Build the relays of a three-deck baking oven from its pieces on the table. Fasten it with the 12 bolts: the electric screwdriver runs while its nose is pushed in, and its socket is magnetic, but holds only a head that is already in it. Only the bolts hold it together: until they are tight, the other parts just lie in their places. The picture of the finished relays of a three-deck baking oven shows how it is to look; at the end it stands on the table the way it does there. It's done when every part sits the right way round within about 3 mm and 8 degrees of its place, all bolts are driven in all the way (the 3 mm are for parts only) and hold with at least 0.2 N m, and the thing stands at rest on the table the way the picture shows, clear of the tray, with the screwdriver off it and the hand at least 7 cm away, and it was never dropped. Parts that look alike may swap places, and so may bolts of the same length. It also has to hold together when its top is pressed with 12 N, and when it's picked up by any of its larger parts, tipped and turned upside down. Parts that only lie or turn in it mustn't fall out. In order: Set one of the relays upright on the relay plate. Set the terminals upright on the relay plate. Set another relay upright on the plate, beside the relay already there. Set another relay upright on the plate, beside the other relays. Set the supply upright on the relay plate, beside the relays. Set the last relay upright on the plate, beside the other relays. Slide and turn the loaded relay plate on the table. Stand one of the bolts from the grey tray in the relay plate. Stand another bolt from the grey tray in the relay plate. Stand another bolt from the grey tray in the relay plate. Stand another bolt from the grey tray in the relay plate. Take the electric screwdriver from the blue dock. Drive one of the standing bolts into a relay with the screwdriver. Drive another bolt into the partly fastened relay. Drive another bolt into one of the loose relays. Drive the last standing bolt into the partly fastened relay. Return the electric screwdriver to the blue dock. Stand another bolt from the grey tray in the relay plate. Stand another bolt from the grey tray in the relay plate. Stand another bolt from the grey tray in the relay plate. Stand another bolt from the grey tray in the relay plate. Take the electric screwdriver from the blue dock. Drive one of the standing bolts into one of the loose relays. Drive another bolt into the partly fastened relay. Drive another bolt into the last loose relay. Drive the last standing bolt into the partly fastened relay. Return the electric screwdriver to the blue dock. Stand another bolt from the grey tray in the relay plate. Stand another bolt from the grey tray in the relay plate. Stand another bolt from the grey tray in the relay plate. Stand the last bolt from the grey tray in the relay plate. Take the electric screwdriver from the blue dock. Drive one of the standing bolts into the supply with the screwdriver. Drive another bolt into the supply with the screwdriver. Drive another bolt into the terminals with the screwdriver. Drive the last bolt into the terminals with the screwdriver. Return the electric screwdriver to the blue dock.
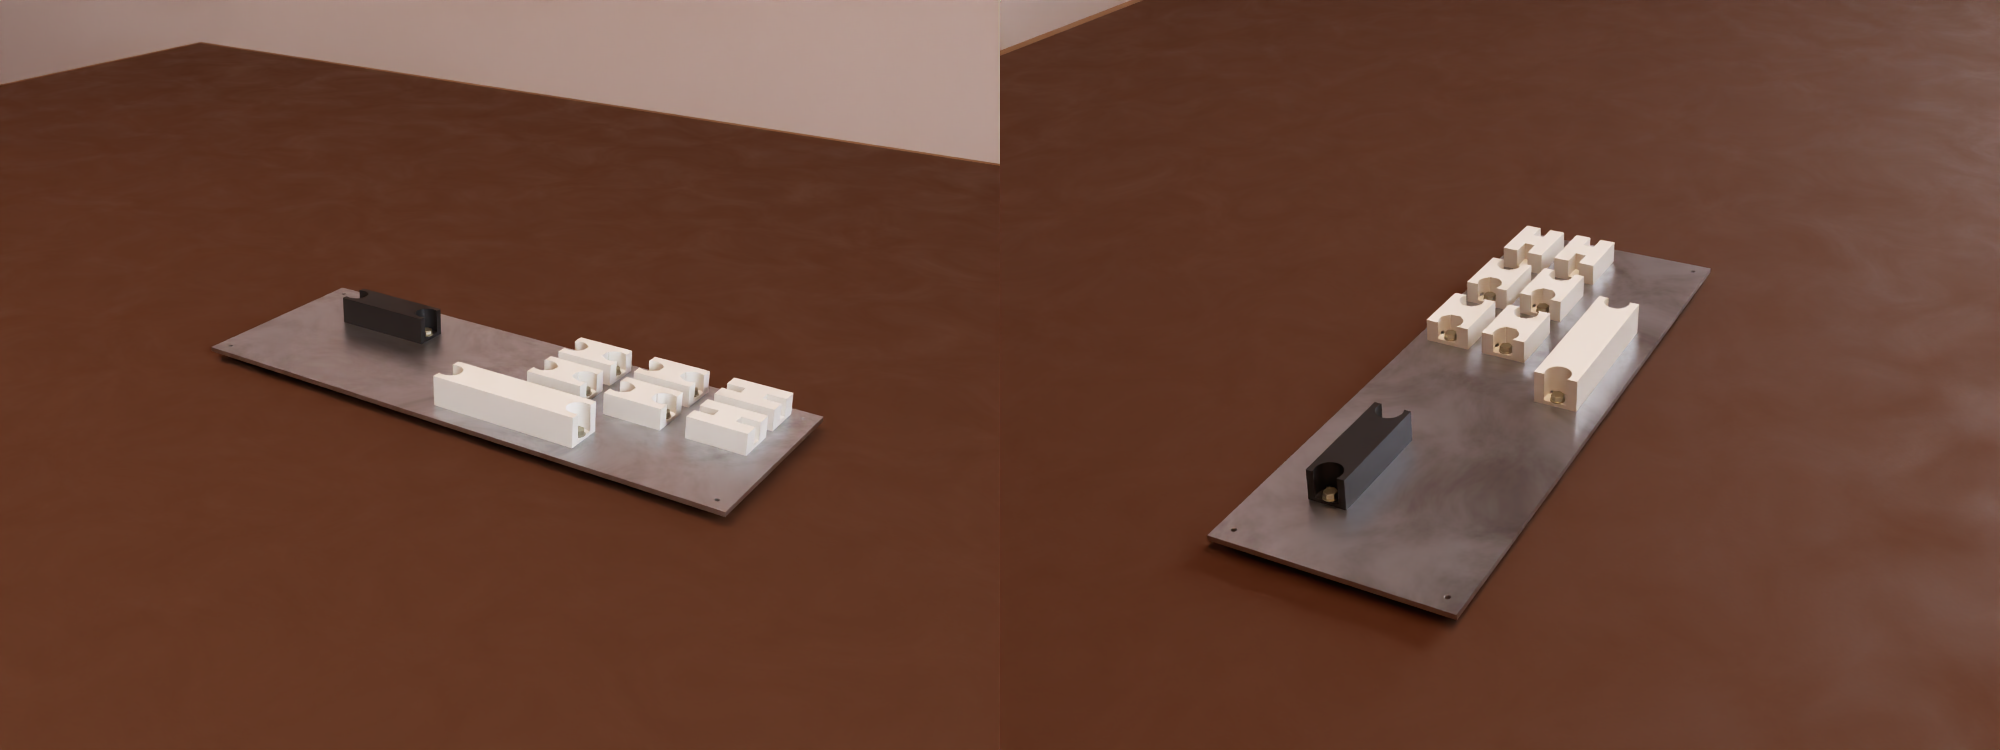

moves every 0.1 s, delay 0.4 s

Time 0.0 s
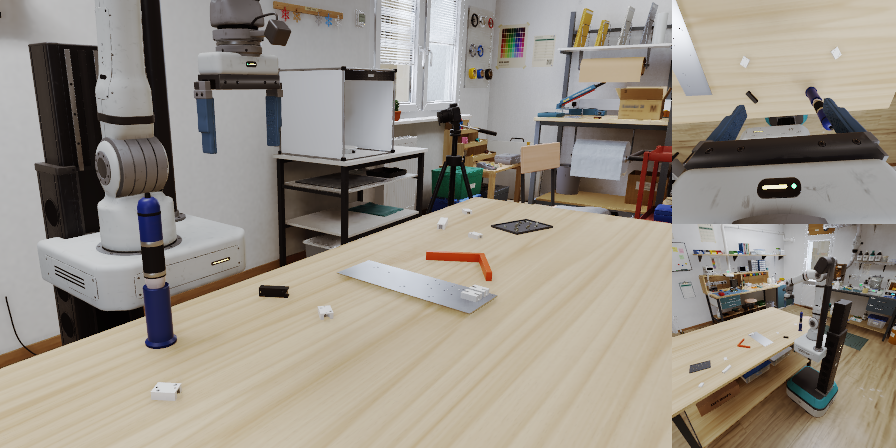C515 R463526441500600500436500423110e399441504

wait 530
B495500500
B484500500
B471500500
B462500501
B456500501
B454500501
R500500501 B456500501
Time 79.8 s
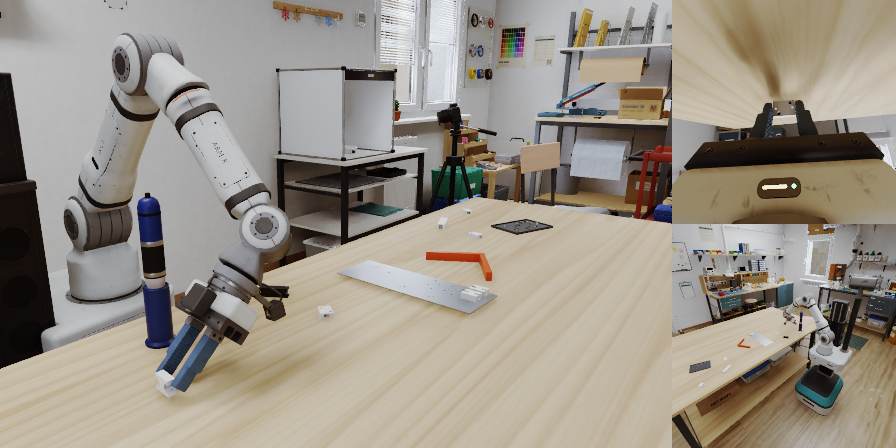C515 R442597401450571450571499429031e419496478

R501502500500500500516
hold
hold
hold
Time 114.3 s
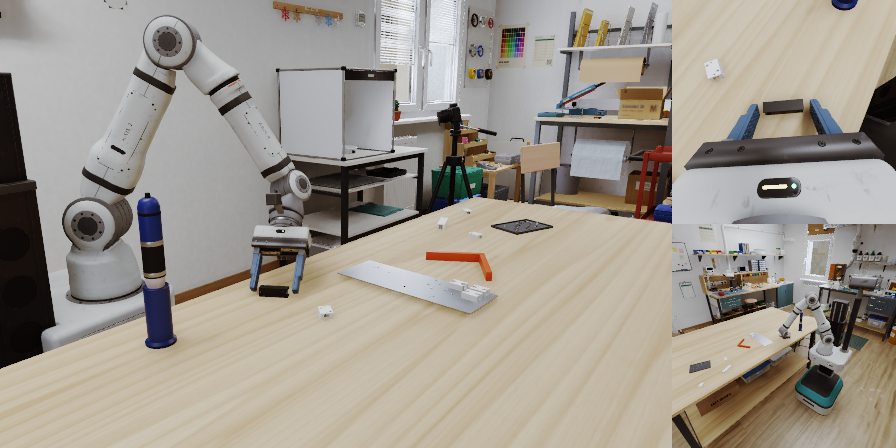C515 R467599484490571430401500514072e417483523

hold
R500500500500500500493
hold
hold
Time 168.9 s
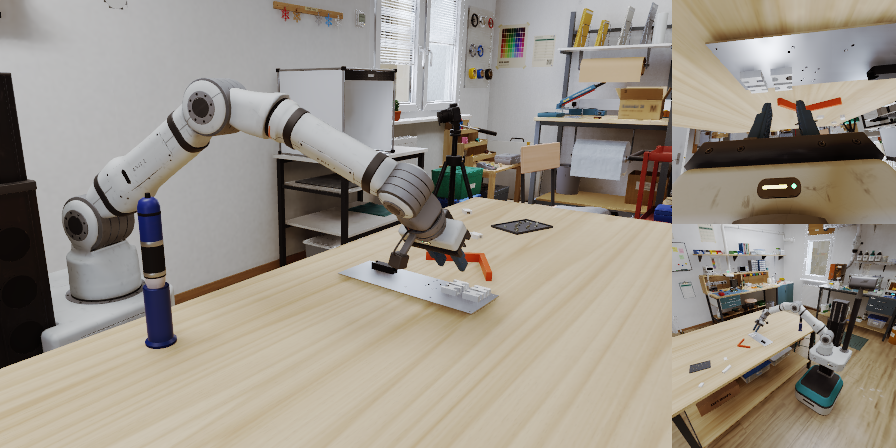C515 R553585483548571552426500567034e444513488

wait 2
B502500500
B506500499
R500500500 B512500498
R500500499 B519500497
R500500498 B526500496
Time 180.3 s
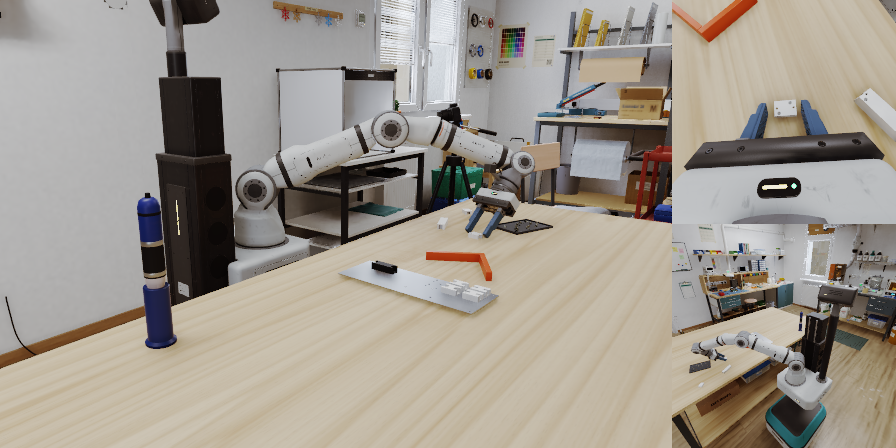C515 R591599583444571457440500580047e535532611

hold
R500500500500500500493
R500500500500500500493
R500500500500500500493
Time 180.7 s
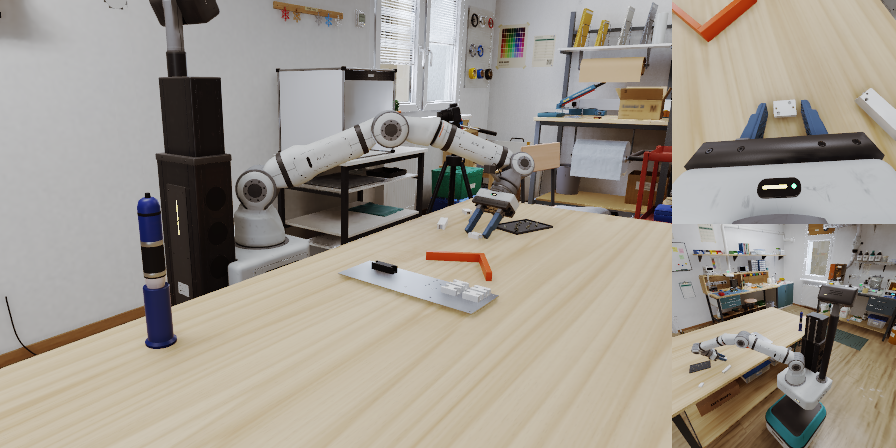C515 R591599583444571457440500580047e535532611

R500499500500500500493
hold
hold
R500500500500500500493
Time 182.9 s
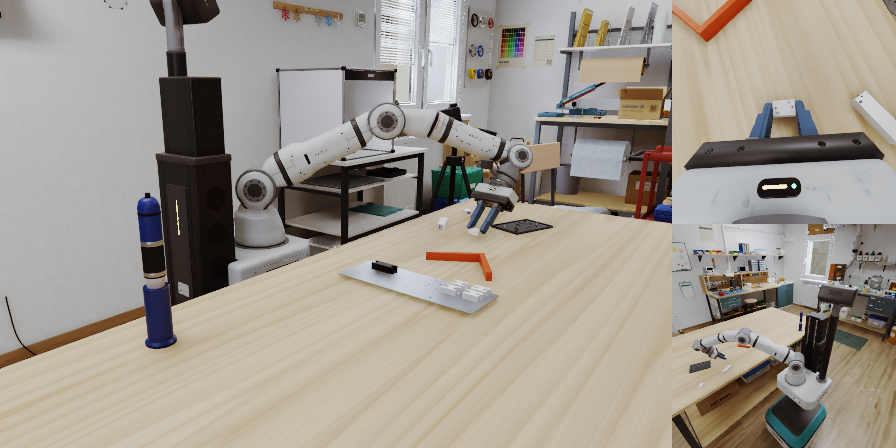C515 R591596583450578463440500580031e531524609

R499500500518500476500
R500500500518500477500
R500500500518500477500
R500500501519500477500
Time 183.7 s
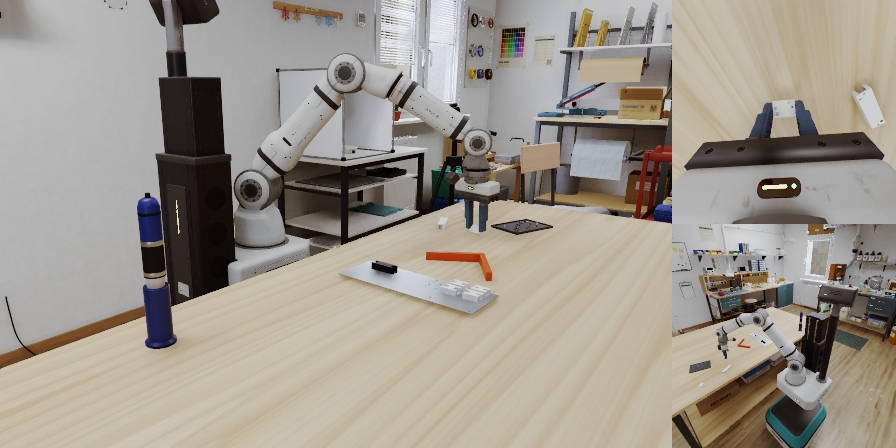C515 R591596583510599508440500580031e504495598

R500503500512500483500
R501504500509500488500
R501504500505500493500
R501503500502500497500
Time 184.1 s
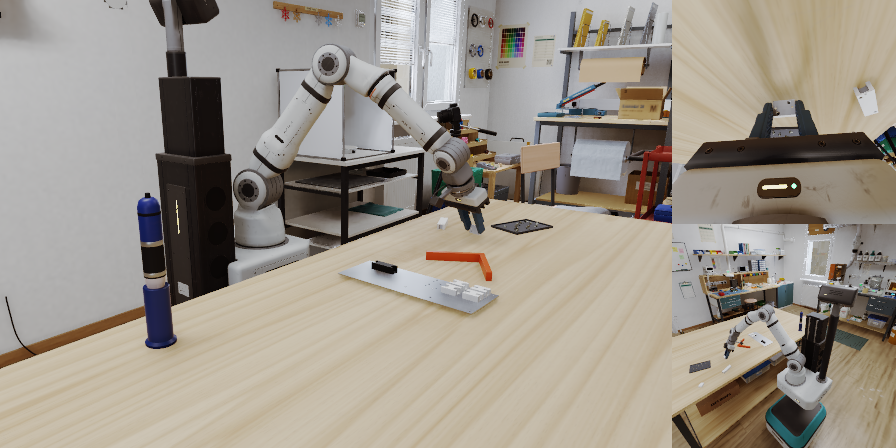C515 R591596583542585532440499580031e497491592

R499502501501499499516
hold
R500501500500500500500
hold
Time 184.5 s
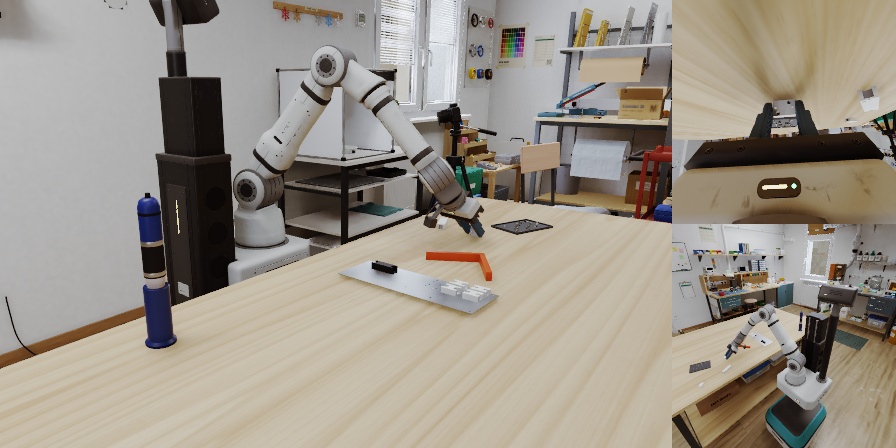C515 R591598582556572541441500580031e497492588

hold
hold
hold
hold
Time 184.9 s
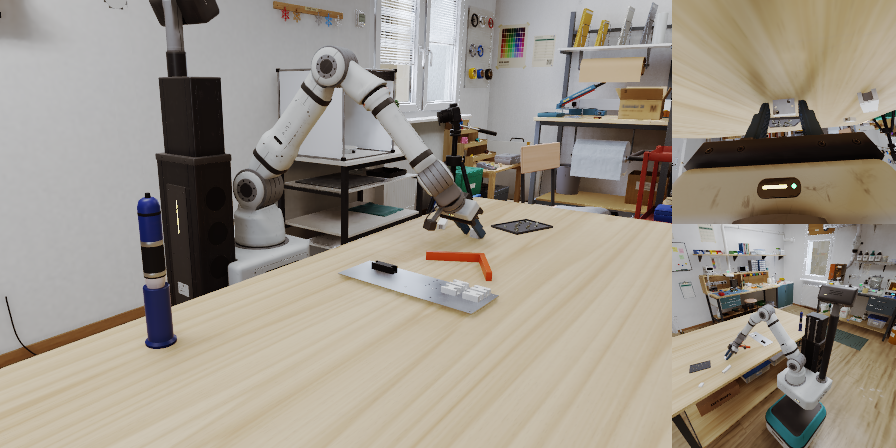C515 R591598583557571542440500580044e497492587

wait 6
R499499500500500501500
R499498500499500502500
R500496501496500505500
R501495502493500509500
R501495501489500515500
R501496500486500519500
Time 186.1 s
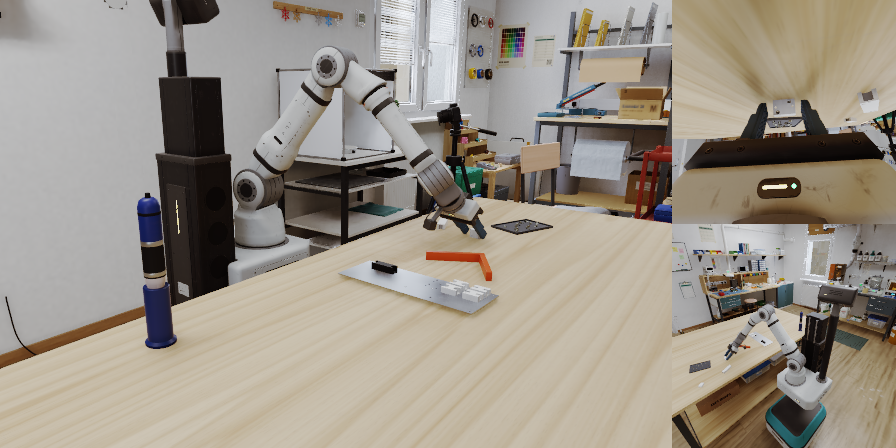C515 R590598583556571542440500580047e497492587

R502498500483500521500
R501500500482500523500
R501501500482500524500
R501500500481500524500
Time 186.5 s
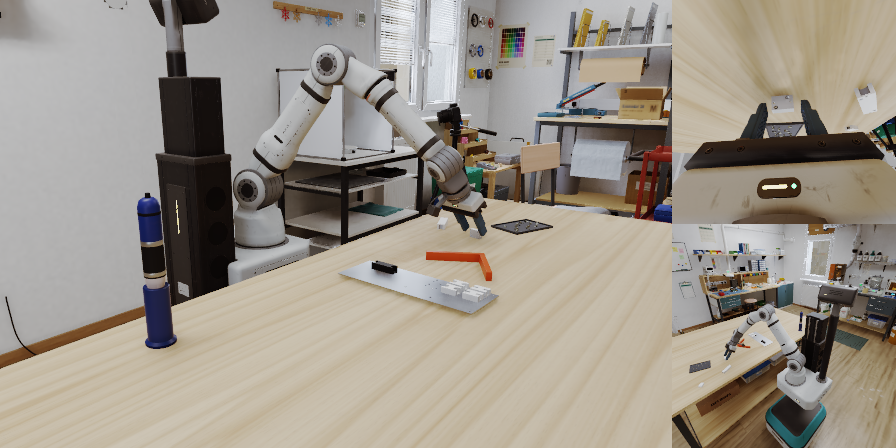C515 R591597583543584533440499580047e496491591

R502500500481500523500
R502500500481501523500
R501501500482501524500
R500500501482500524500
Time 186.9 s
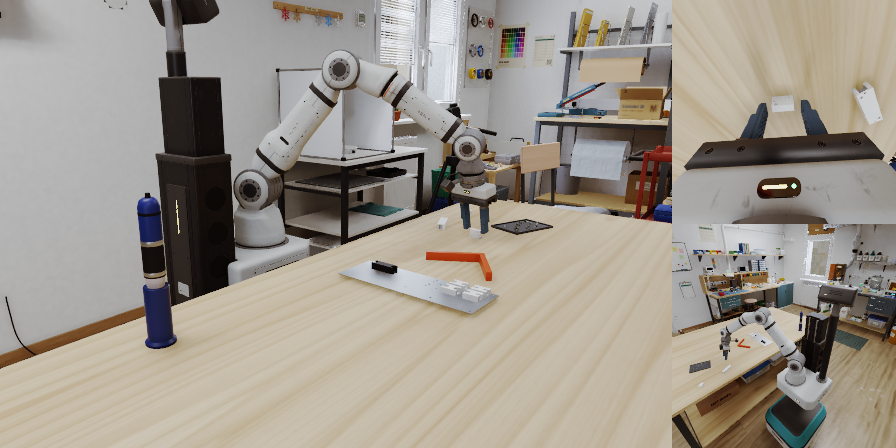C515 R591596583513599511440499580047e503494597

R500500501482500524500
R500500501483500523500
R500501501485500521500
R499500501487500518500
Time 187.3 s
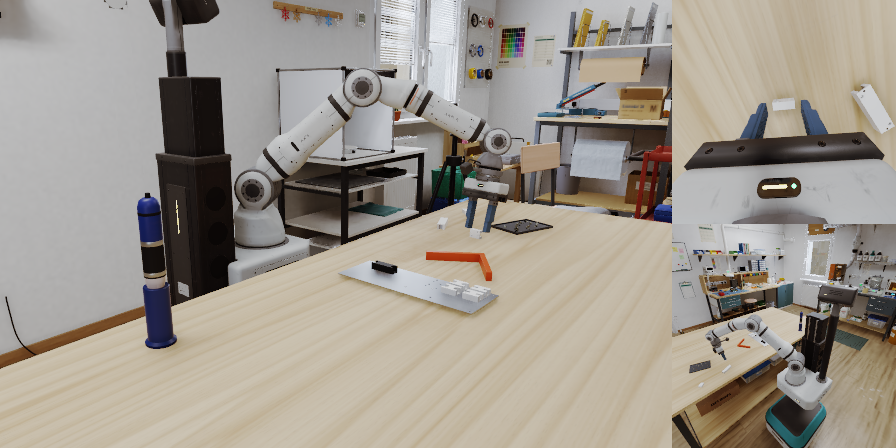C515 R592596584479596485440500580047e516504603

R499501500490500513500
R499501500494499508500
R499500500
R500500500500500502500
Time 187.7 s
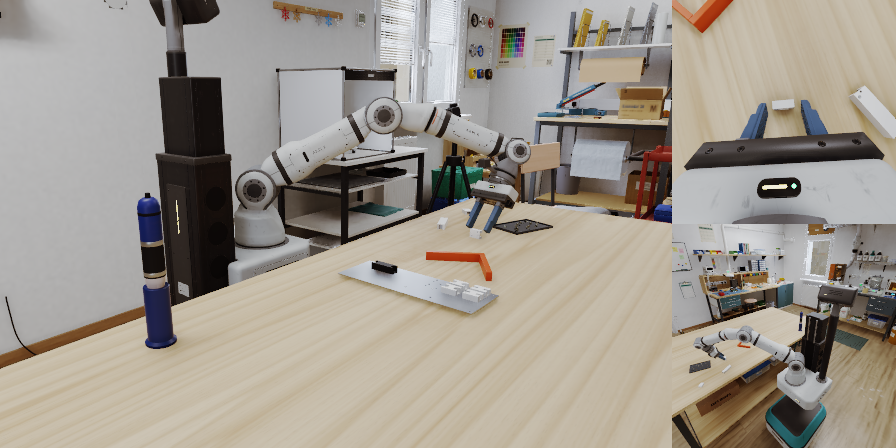C515 R592596584451579464441500580047e530522609

R500501500500500501500
hold
hold
hold
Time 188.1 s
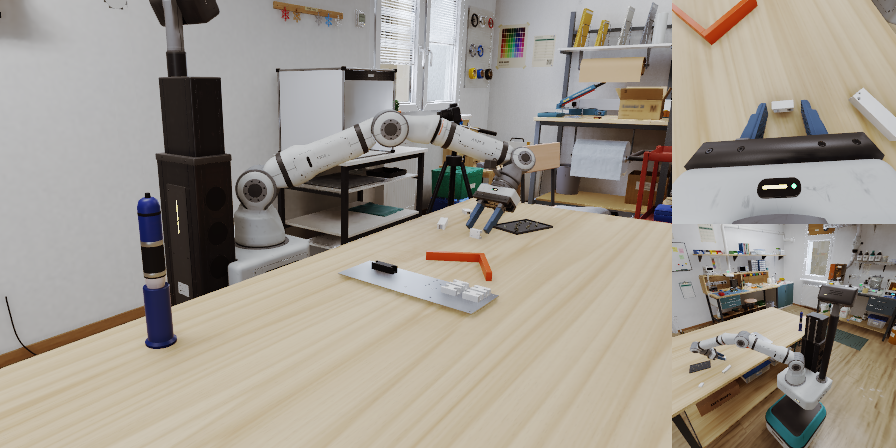C515 R592596584444571458440500580047e534531611

hold
hold
hold
hold
hold
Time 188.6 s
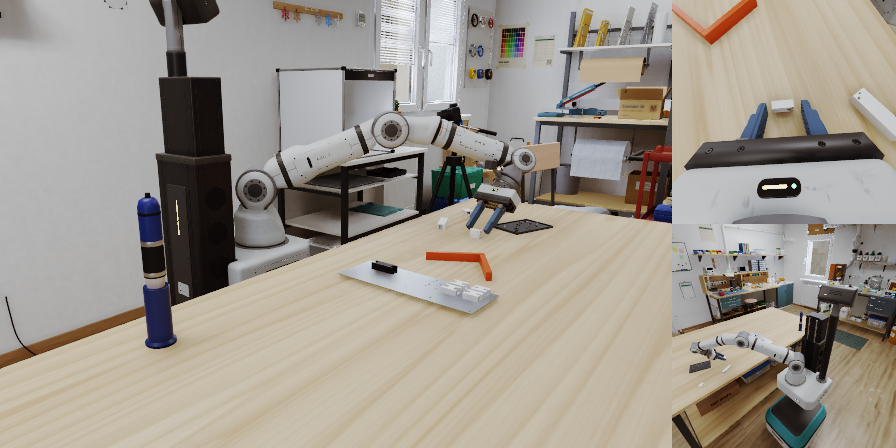C515 R592596584443571458440500580047e535532612

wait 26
R500501499
R501503498
R501504498
R500503499
R500502500
R500502500
hold
hold
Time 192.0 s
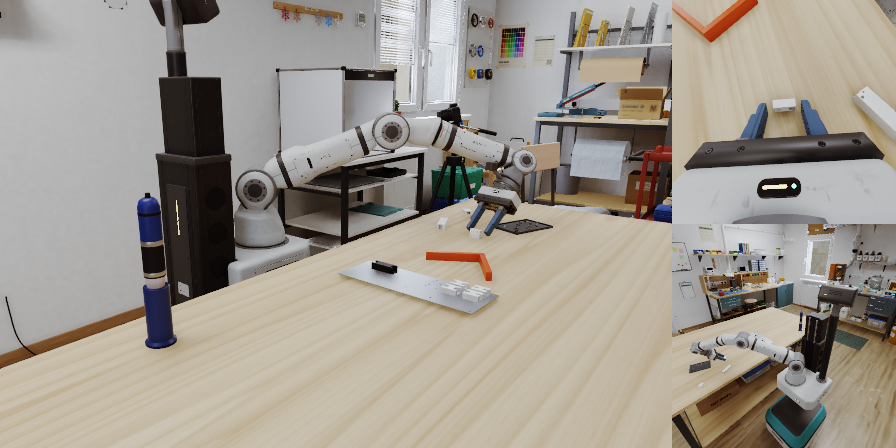C515 R592598584443571458440500580047e535533611

R500499500500500500493
hold
R500500500
R500500500500500500493
R500500500500500500493
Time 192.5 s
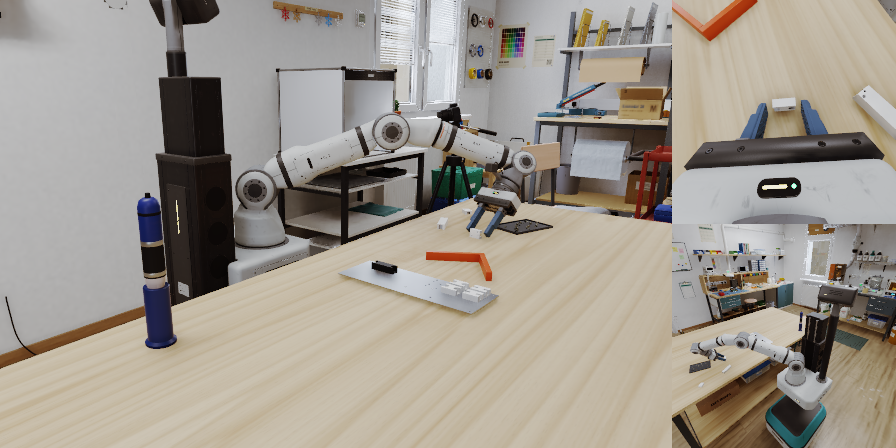C515 R592598584443571458440500580047e535533611

R500500500500500500493
R500500500500500500493
hold
hold
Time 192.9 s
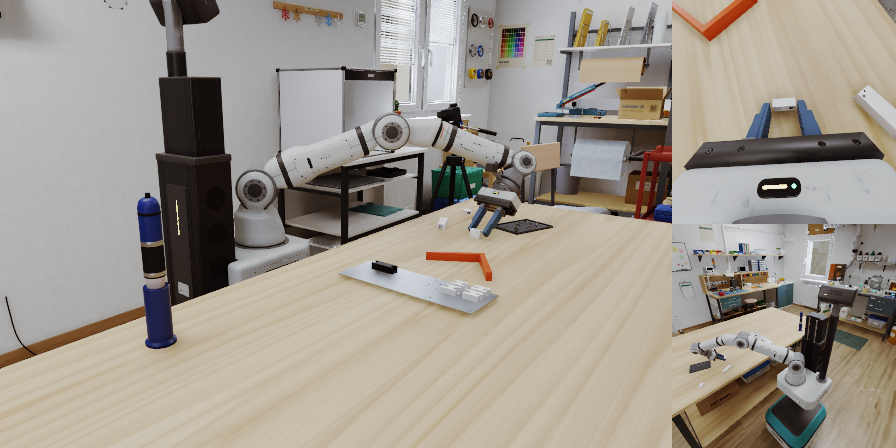C515 R592598584443571458440500580033e535533611

R500500500500500500493
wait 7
R500497500
R500493499
R499488497501498500500
R498484495503497502500
R494483490506492505500
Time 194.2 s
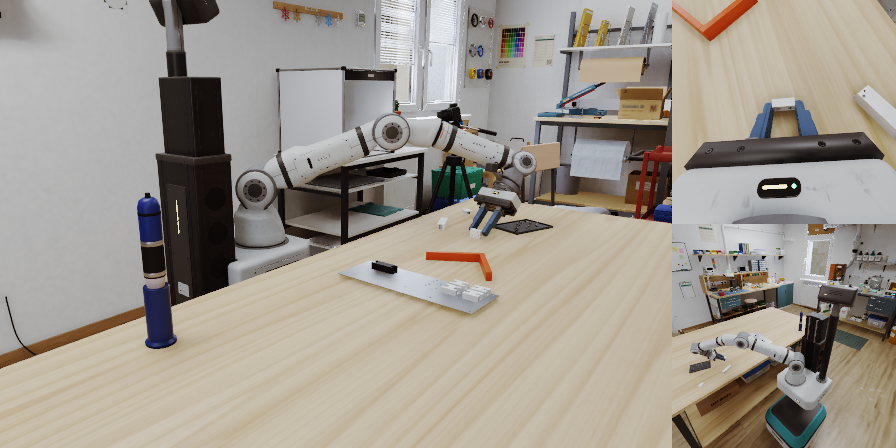C515 R592598584443571458440500580031e535533611

R491486483510486508500
R487490473515479511500
R485494466519474515500
R484498462521471517500
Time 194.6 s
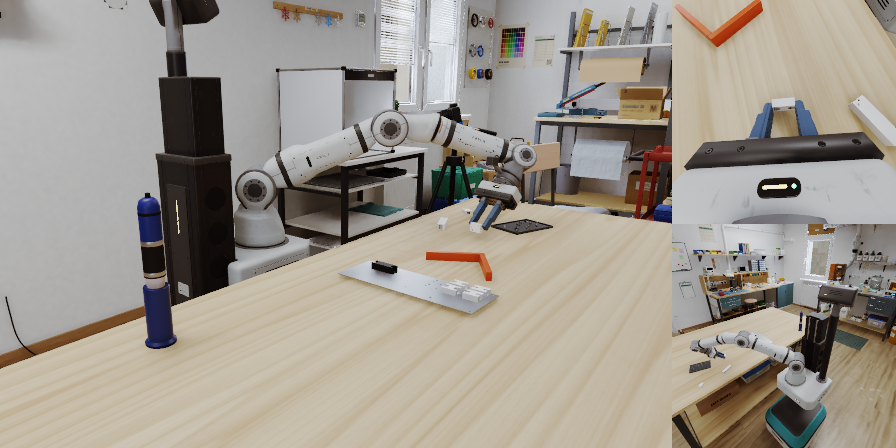C515 R592593582443571458437496578031e534531611

R484499461521470518500
R482498460521469518500
R481497460522469518500
R481497461522469518500
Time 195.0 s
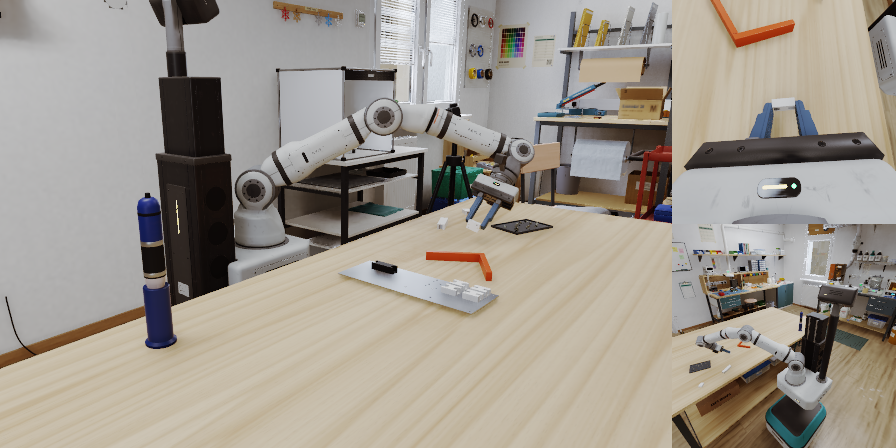C515 R586590570445571456420468550031e530523606

R481498461521469519500
R481498461521468519500
R482498460521468519500
R481498460520469520500
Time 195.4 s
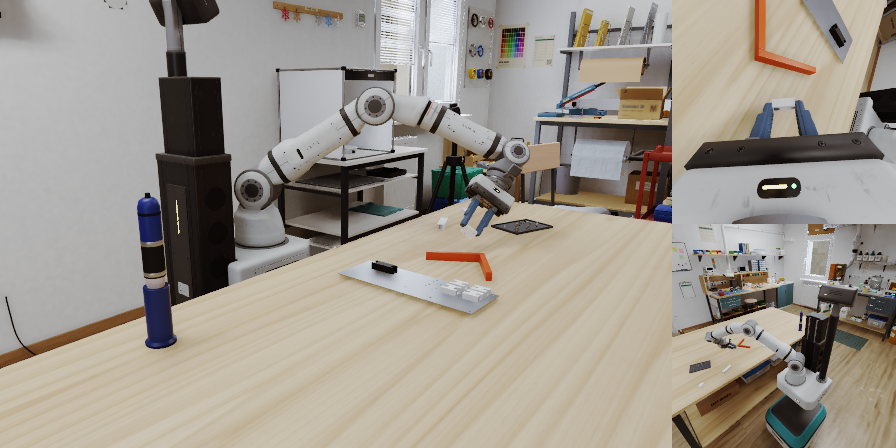C515 R578589554447571455421439498031e524516599

R481499461520469520500
R481498463520469520500
R482497462520469520500
R482496461520469520500
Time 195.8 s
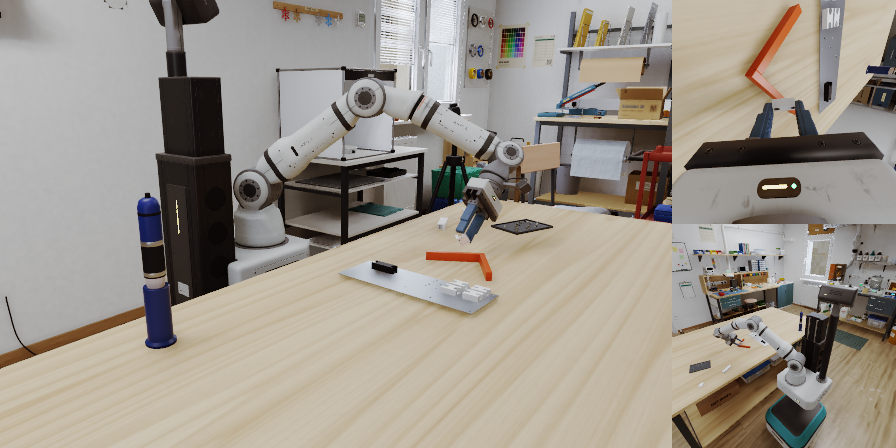C515 R570588537449571453452430447031e519511591

R482496460520468521500
R482497461519468521500
R482498463519469521500
R483501466517472519500
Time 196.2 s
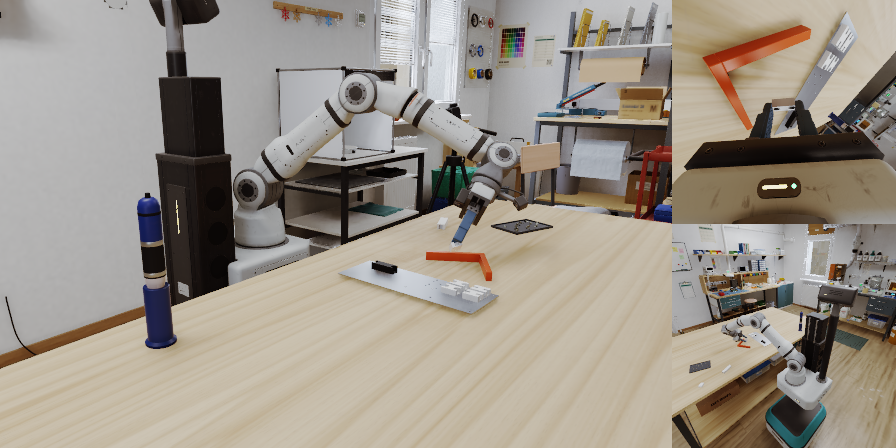C515 R562587521450571451502444417031e514508585

R484505470515475517500
R488508477511481513500
R492509483508487509500
R496509492504493505500
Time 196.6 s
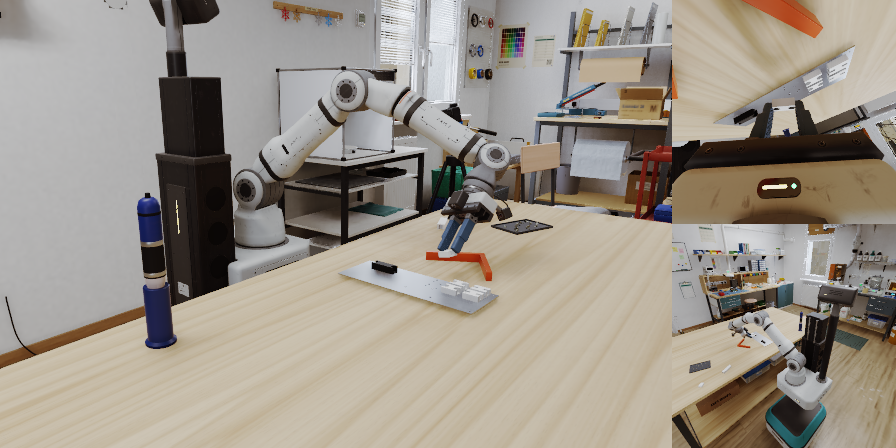C515 R554586505452571449552477418031e509506578

R498508497
R499505501500499500500
hold
hold
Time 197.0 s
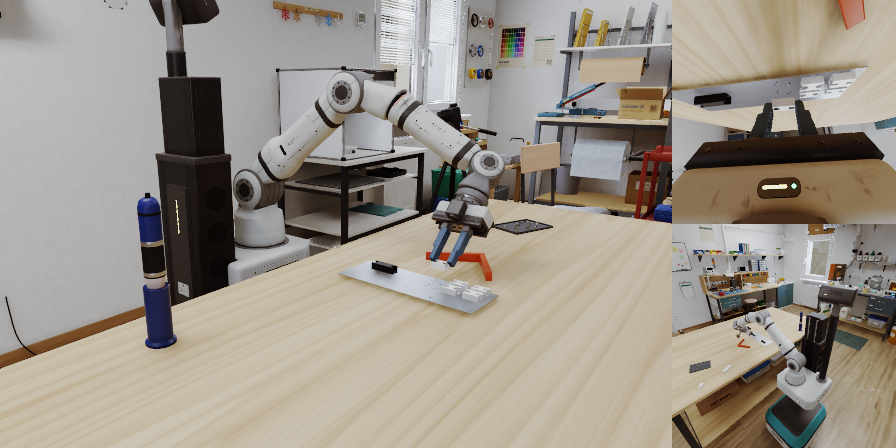C515 R549590496452571448573499432031e507507573

R501499500
hold
hold
hold
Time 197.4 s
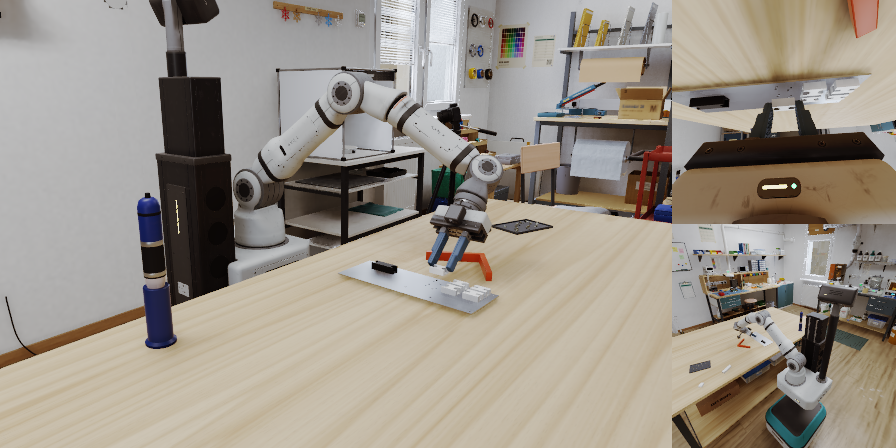C515 R549592496453571447574500433031e507508572

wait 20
R500501500
R500502500
R500503499
R500504499
R500505499
R500505500
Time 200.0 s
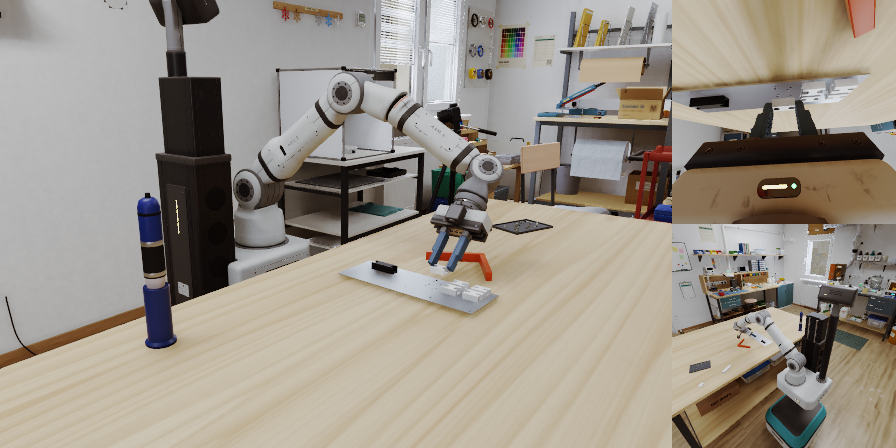C515 R549591496453571447574500433031e507508572

R500505500
R501505500
R501506500
R500506500
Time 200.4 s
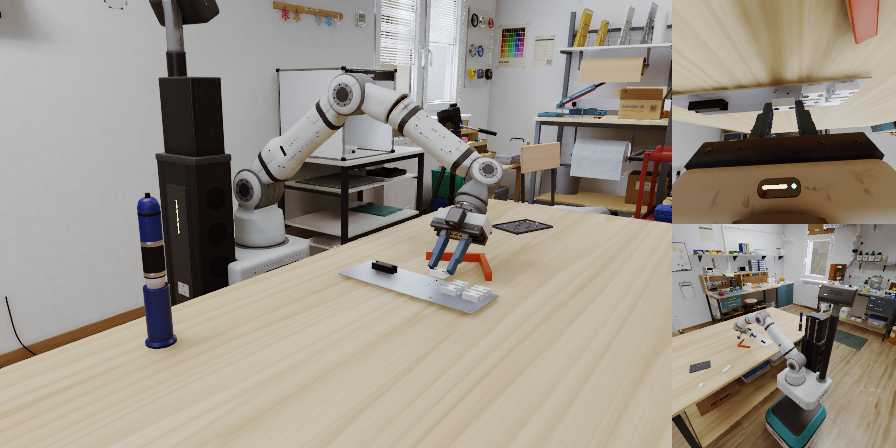C515 R549593496453571447574500433031e508509572

R500505500
R500504500
R500500500
hold
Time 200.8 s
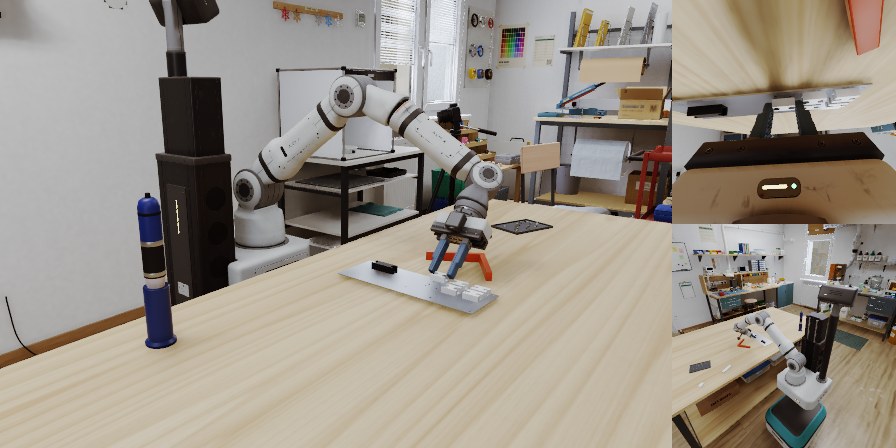C515 R549596496453571447574500433031e508510571

hold
hold
hold
hold
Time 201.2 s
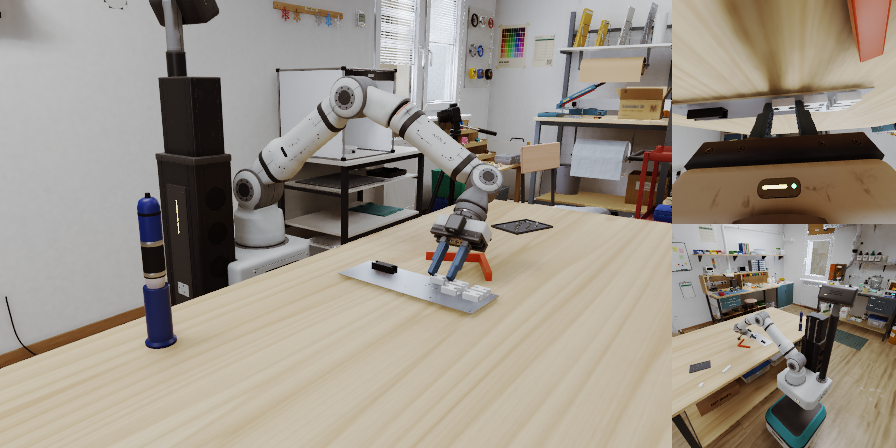C515 R549597496453571447574500433031e509510571

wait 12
R499500500
R499501500
R499502500
R500502500
R500502500
hold
R500500500
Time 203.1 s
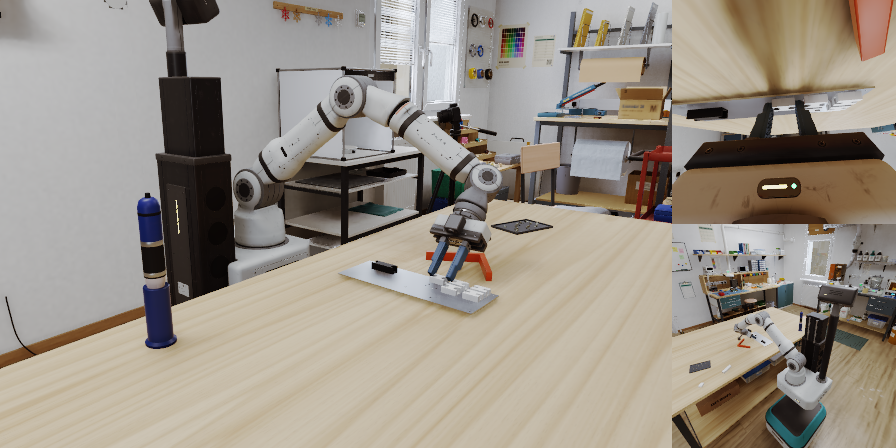C515 R549597496453571447574500433031e509510571

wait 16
R500500500500500500515
R500500500500500500503
hold
R501498499
R501495499
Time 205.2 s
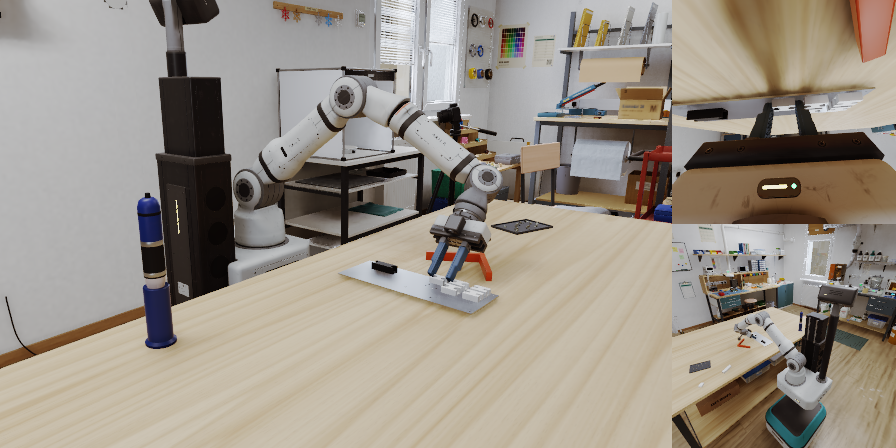C515 R549597496453571447574500433031e509510571

R500490500
R500487500
R500487500
R500488500
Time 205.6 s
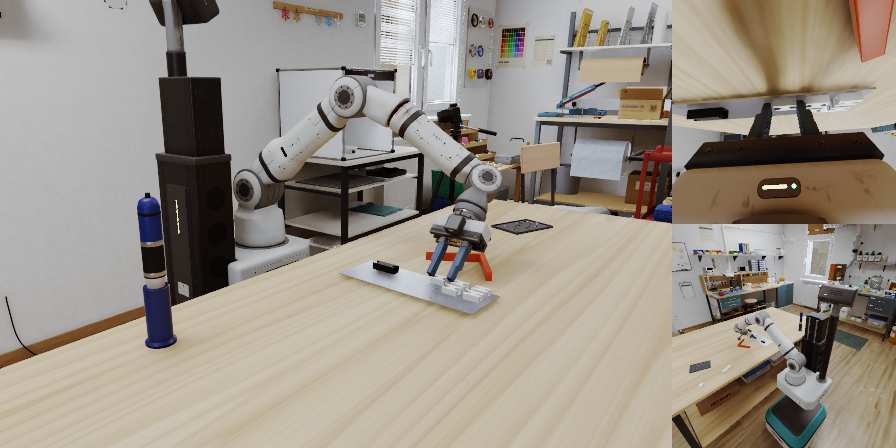C515 R549597496453571447574500433034e509510571

R500490500
R500494500
R499497500
hold
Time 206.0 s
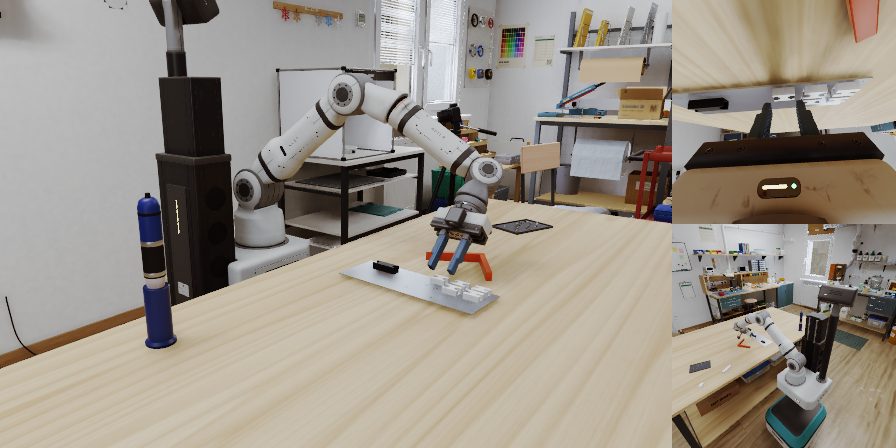C515 R549592496453571447574500433034e507508572

hold
hold
hold
hold
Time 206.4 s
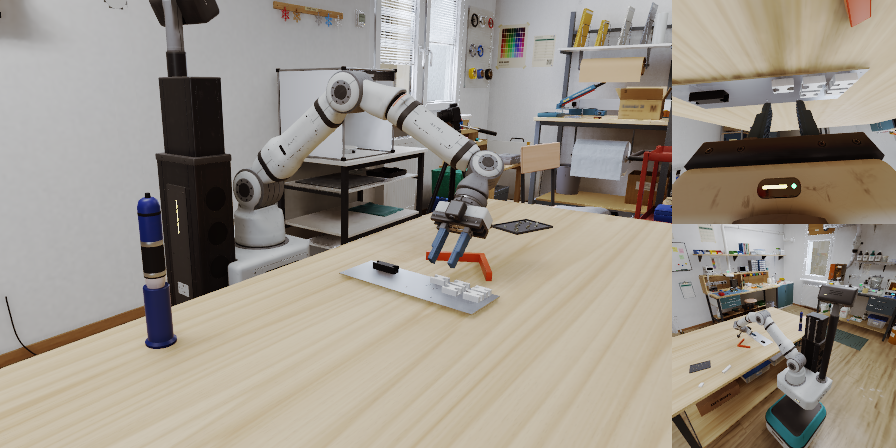C515 R549589496453571447574500433034e507507572

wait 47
R501498500
R501496501
R500493501
R500491500
R500491500
R500493500
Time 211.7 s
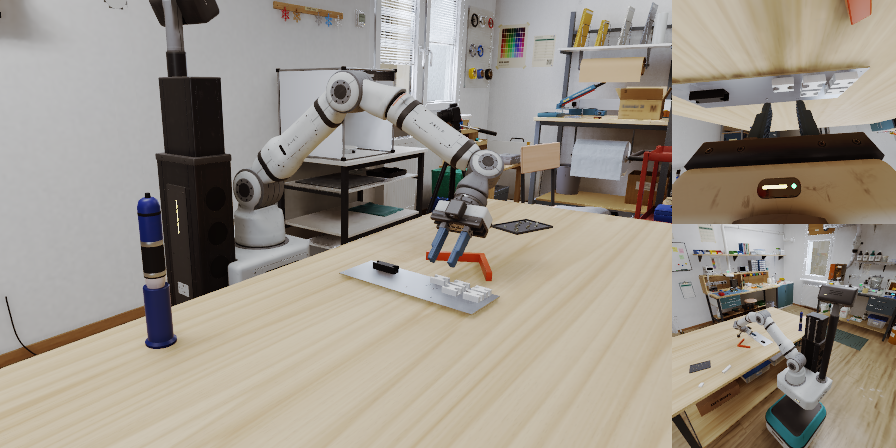C515 R549589496453571447574500433034e506507572

R500495501
hold
R500500500
hold
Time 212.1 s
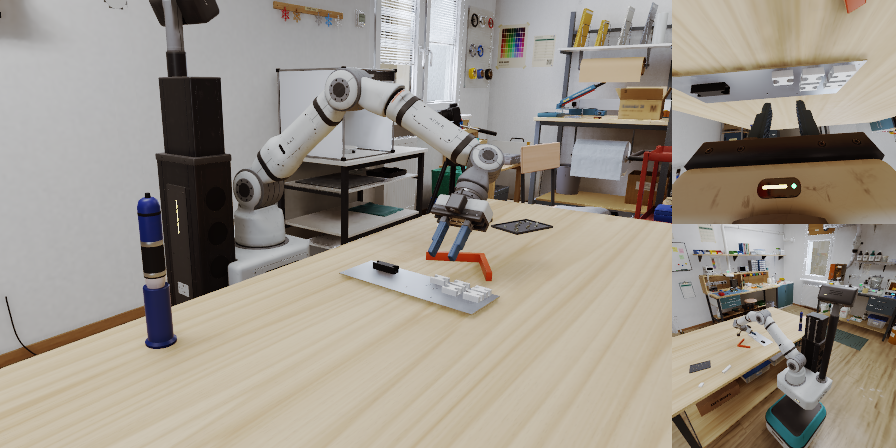C515 R549585496453571447574500433034e506506573

hold
hold
B498500500
B490500501
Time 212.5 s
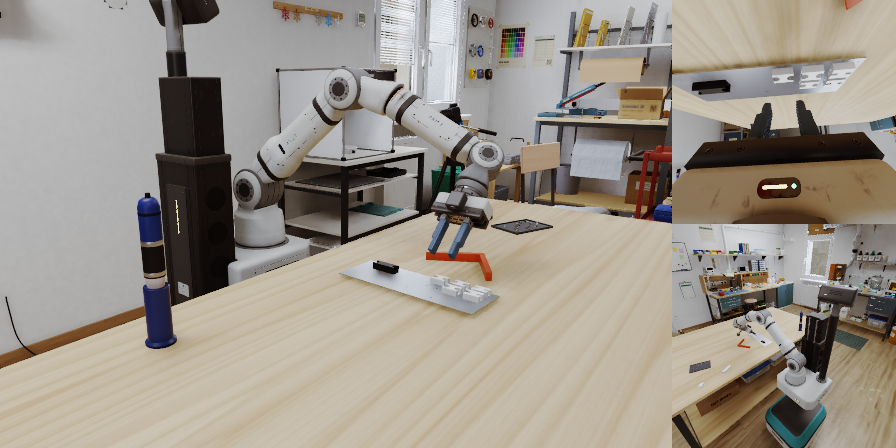C515 R549585496453571447574500433034e505505573

R500500501 B479500502
R500500501 B471500504
R502500502500499500500 B471500505
R502500502 B479500505
R502499502
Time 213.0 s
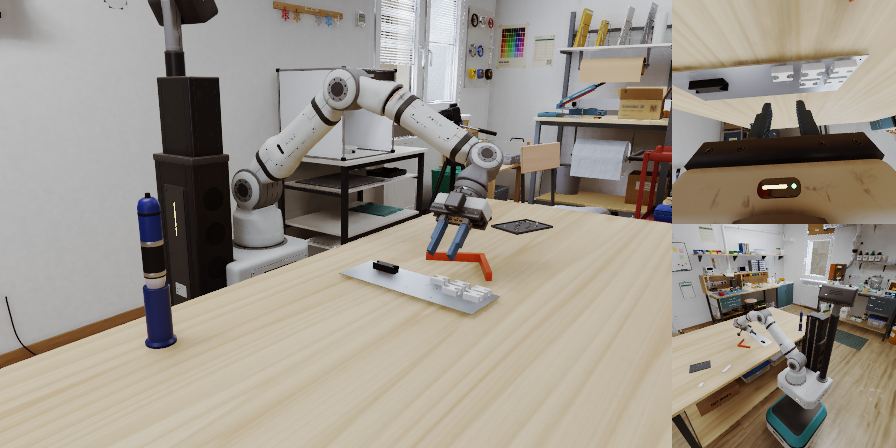C515 R547585494453571447574500433034e504505572

hold
R501500500
hold
R499500499
